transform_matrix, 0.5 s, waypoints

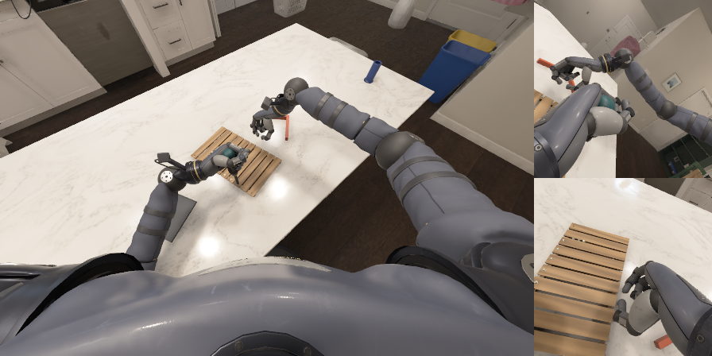R 565 13 66, -37 14 -92, 70 69 -18, 4, tips 18 33 107, 18 61 108, 6 44 74, -10 41 66, -21 39 60. L 376 34 190, -34 -94 2, -94 34 -9, 0, tips 36 -65 102, 20 -37 69, 6 -36 69, -9 -31 65, -21 -29 63. Base. Camera 113 -2 598, 47 -1 -88, -2 -100 0
right matrix: -0.612 0.699 -0.371 0.565 0.707 0.694 0.141 0.013 0.356 -0.176 -0.918 0.066; gripper: 0.004; thumb: 0.018 0.033 0.107; index: 0.018 0.061 0.108; middle: 0.006 0.044 0.074; ring: -0.010 0.041 0.066; little: -0.021 0.039 0.060
left matrix: -0.073 -0.937 -0.341 0.376 0.050 0.338 -0.940 0.034 0.996 -0.086 0.022 0.190; gripper: 0.000; thumb: 0.036 -0.065 0.102; index: 0.020 -0.037 0.069; middle: 0.006 -0.036 0.069; ring: -0.009 -0.031 0.065; little: -0.021 -0.029 0.063
base: 0.000 0.000 0.000

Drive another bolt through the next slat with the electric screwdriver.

right matrix: -0.612 0.698 -0.372 0.565 0.707 0.693 0.140 0.013 0.356 -0.177 -0.918 0.065; index: 0.019 0.060 0.108
left matrix: -0.062 -0.938 -0.340 0.377 0.061 0.336 -0.940 0.034 0.996 -0.079 0.037 0.185; thumb: 0.034 -0.071 0.099; index: 0.022 -0.045 0.055; middle: 0.005 -0.045 0.056; ring: -0.010 -0.042 0.054; little: -0.022 -0.041 0.047
